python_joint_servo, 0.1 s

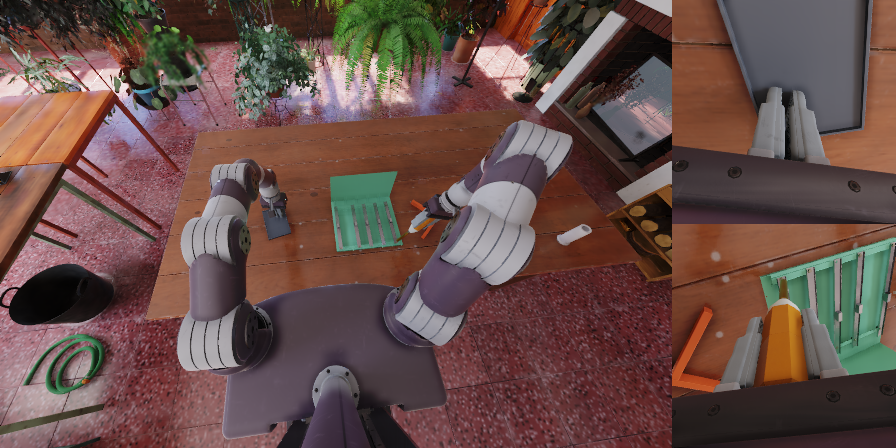R joints 40 28 36 89 26 45 -61, 366 -350 909, 2 38 -92, 0 92 38, 33. L joints -2 66 22 56 0 36 -7, 557 174 775, 0 0 -100, 16 99 0, 8. Torso joints 736. Base. Camera 9 -9 1595, 49 -6 -87, -12 -99 0
right.servo_j([0.691, 0.482, 0.627, 1.547, 0.454, 0.779, -1.057])
right.gripper.move(0.033)
left.servo_j([-0.030, 1.149, 0.382, 0.970, -0.005, 0.635, -0.125])
left.gripper.move(0.008)
torso.move(0.736)
base.move(0.000, 0.000, 0.000)

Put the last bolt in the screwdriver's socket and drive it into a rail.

right.servo_j([0.675, 0.435, 0.620, 1.580, 0.453, 0.795, -1.035])
right.gripper.move(0.000)
left.servo_j([-0.031, 1.147, 0.383, 0.972, -0.006, 0.635, -0.123])
left.gripper.move(0.000)
